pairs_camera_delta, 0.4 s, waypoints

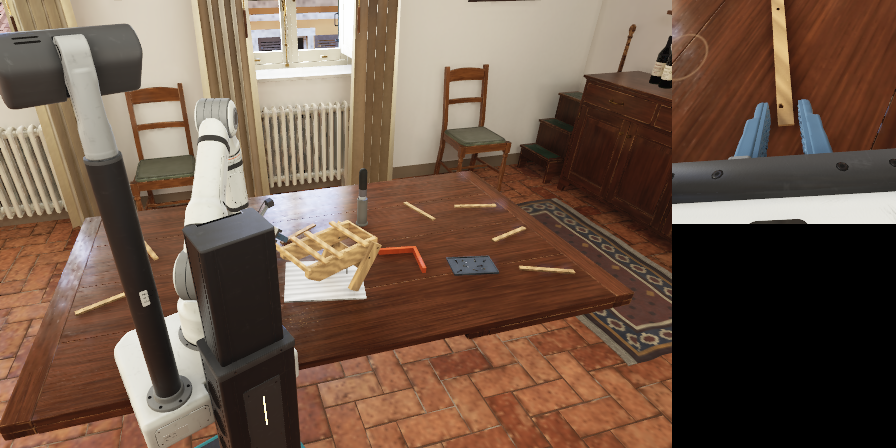R -196 48 1599, 49 31 82, 75 33 -57, 26. Base. Camera 874, 0 -86 -50

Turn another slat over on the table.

position x=-1 y=+9 z=+5 rotation rx=+0.1 ry=-0.1 rz=+0.0 | base forward=+0 left=+0 turn_left=+0.0
